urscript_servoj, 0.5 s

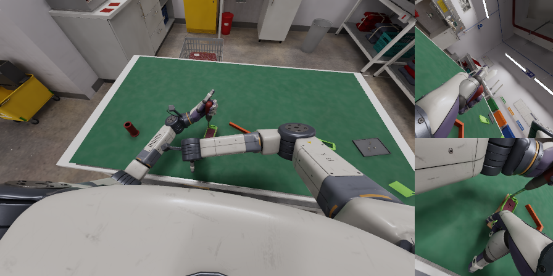R joints 59 3 -102 102 36 -90 104, 347 105 28, -27 0 -96, 96 2 -27, 72, tips 15 -13 123, 15 105 124, 7 44 74, -10 40 66, -22 39 60. L joints 13 17 -23 85 129 -43 -11, 533 15 198, -17 -97 20, -98 15 -11, 0, tips 65 -96 79, 21 -38 79, 5 -34 73, -11 -28 63, -28 -41 74. Torso joints 723. Base. Head 9 60. Camera 116 10 657, 49 8 -87, 15 -99 0
servoj([1.0243, 0.0533, -1.7722, 1.7790, 0.6273, -1.5693, 1.8088]) # right
rq_move(63) # right
set_thumb([0.015, -0.013, 0.123]) # right
set_index([0.015, 0.105, 0.124]) # right
set_middle([0.007, 0.044, 0.074]) # right
set_ring([-0.010, 0.040, 0.066]) # right
set_little([-0.022, 0.039, 0.060]) # right
servoj([0.2241, 0.3038, -0.4015, 1.4852, 2.2597, -0.7517, -0.1981]) # left
rq_move(255) # left
set_thumb([0.065, -0.096, 0.079]) # left
set_index([0.021, -0.038, 0.079]) # left
set_middle([0.005, -0.034, 0.073]) # left
set_ring([-0.011, -0.028, 0.063]) # left
set_little([-0.028, -0.041, 0.074]) # left
set_torso([0.723])
set_base([0.000, 0.000, 0.0000])
set_head([0.1507, 1.0469])

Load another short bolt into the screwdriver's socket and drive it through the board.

servoj([1.0244, 0.0530, -1.7717, 1.7774, 0.6281, -1.5687, 1.8076]) # right
set_index([0.015, 0.106, 0.124]) # right
servoj([0.2190, 0.2997, -0.3983, 1.4712, 2.2589, -0.7616, -0.2107]) # left
set_thumb([0.064, -0.096, 0.080]) # left
set_index([0.022, -0.038, 0.075]) # left
set_middle([0.005, -0.035, 0.069]) # left
set_ring([-0.011, -0.028, 0.061]) # left
set_little([-0.028, -0.042, 0.072]) # left
set_head([0.1483, 1.0463])
